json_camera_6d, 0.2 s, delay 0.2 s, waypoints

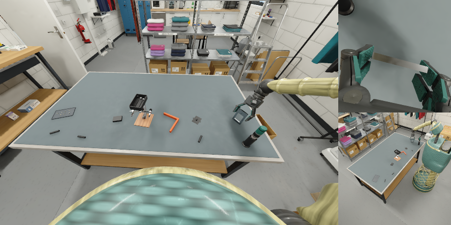R 518 17 807, -33 76 56, -49 -64 59, 87. Base. Head 3 48. Camera 680, 0 -67 -74
{"arm": {"position": [0.518, 0.017, 0.807], "rotation": [-0.808, 0.079, -0.583, -0.488, -0.644, 0.589], "gripper": 0.087}, "base": [0.000, 0.000, 0.000], "head": [0.056, 0.833]}

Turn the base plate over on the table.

{"arm": {"position": [0.530, 0.022, 0.821], "rotation": [-0.643, -0.188, -0.743, -0.489, -0.645, 0.587], "gripper": 0.085}, "base": [0.000, 0.000, 0.000], "head": [0.056, 0.833]}
